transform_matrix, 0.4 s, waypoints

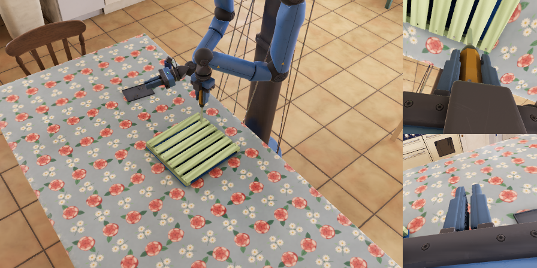R 460 -212 169, 95 -25 -17, -25 -97 0, 10. L 340 56 223, 0 -1 -100, 26 -96 1, 29. Base. Camera 1132 1090 1414, -41 -54 -74, -81 59 2
right matrix: 0.166 -0.250 0.954 0.460 -0.044 -0.968 -0.246 -0.212 0.985 -0.001 -0.172 0.169; gripper: 0.010
left matrix: 0.965 0.263 0.002 0.340 0.263 -0.965 -0.005 0.056 0.000 0.006 -1.000 0.223; gripper: 0.029
base: 0.000 0.000 0.000

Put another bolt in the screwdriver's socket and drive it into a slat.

right matrix: 0.166 -0.251 0.954 0.460 -0.044 -0.968 -0.247 -0.212 0.985 -0.001 -0.172 0.169
left matrix: 0.969 0.247 0.000 0.291 0.247 -0.969 0.000 0.124 0.000 0.000 -1.000 0.212; gripper: 0.000
base: 0.000 0.000 0.001
